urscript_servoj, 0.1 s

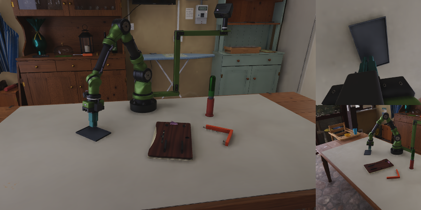R joints 46 23 0 122 -8 30 -98, 260 -273 34, 10 -11 -99, 70 -70 15, 7. Camera 1257 -93 507, -92 14 -36, 15 99 0
servoj([0.8112, 0.4079, 0.0021, 2.1347, -0.1325, 0.5277, -1.7181])
rq_move(237)

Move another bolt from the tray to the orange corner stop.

servoj([0.6918, 0.3920, -0.0510, 2.1036, -0.1589, 0.5857, -1.5476])
rq_move(235)
